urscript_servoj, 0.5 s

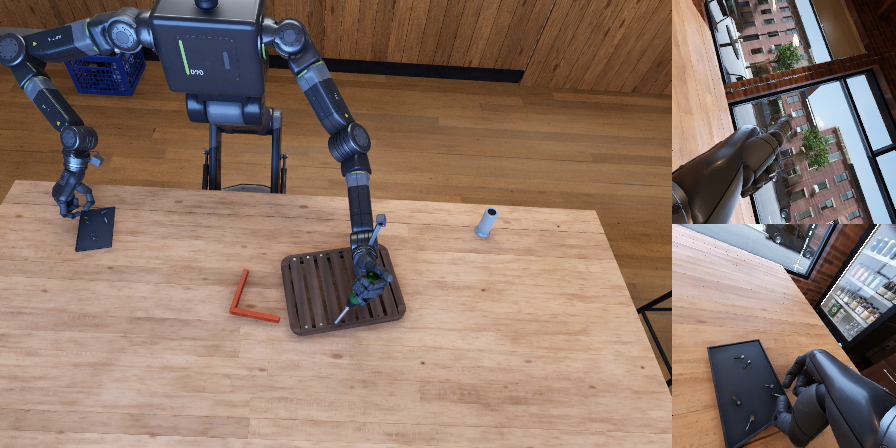R joints 12 78 -44 125 17 -61 105, 376 -367 781, 13 16 -98, 80 -59 0, 3, tips 18 33 106, 18 60 108, 7 43 74, -10 40 66, -22 40 59. L joints 44 35 -35 42 36 39 123, 693 412 977, 64 -60 48, -69 -72 1, 0, tips 65 -95 79, 22 -36 71, 5 -33 68, -11 -28 62, -28 -39 73. Torso joints 282. Base. Camera 1212 330 1881, -61 3 -79, -2 100 6
servoj([0.2139, 1.3550, -0.7746, 2.1775, 0.2980, -1.0610, 1.8274]) # right
rq_move(246) # right
set_thumb([0.018, 0.033, 0.106]) # right
set_index([0.018, 0.060, 0.108]) # right
set_middle([0.007, 0.043, 0.074]) # right
set_ring([-0.010, 0.040, 0.066]) # right
set_little([-0.022, 0.040, 0.059]) # right
servoj([0.7692, 0.6082, -0.6190, 0.7311, 0.6225, 0.6720, 2.1531]) # left
rq_move(255) # left
set_thumb([0.065, -0.095, 0.079]) # left
set_index([0.022, -0.036, 0.071]) # left
set_middle([0.005, -0.033, 0.068]) # left
set_ring([-0.011, -0.028, 0.062]) # left
set_little([-0.028, -0.039, 0.073]) # left
set_torso([0.282])
set_base([0.000, 0.000, 0.0000])

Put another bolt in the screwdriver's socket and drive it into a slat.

servoj([0.1989, 1.3110, -0.7874, 2.1434, 0.2503, -1.0539, 1.8319]) # right
set_thumb([0.018, 0.033, 0.107]) # right
set_middle([0.007, 0.043, 0.075]) # right
set_ring([-0.010, 0.040, 0.065]) # right
servoj([0.7430, 0.6516, -0.5723, 0.8676, 0.6529, 0.5689, 2.1111]) # left
set_thumb([0.064, -0.095, 0.079]) # left
set_index([0.022, -0.039, 0.065]) # left
set_middle([0.005, -0.036, 0.062]) # left
set_ring([-0.011, -0.031, 0.058]) # left
set_little([-0.028, -0.039, 0.070]) # left
set_base([0.000, 0.000, -0.0003])
